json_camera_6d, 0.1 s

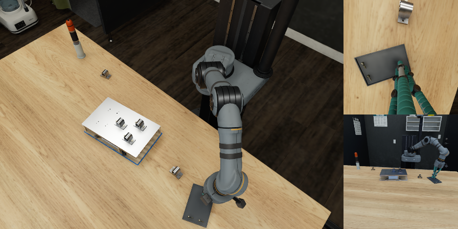R 142 314 1069, -12 40 91, -15 -91 39, 12. Base. Camera 1080, 0 -56 -83
{"arm": {"position": [0.142, 0.314, 1.069], "rotation": [-0.982, 0.088, -0.165, -0.147, -0.910, 0.387], "gripper": 0.012}, "base": [0.000, 0.000, 0.000]}

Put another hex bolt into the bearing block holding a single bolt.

{"arm": {"position": [0.142, 0.314, 1.069], "rotation": [-0.982, 0.088, -0.165, -0.146, -0.910, 0.388], "gripper": 0.016}, "base": [0.000, 0.000, 0.000]}
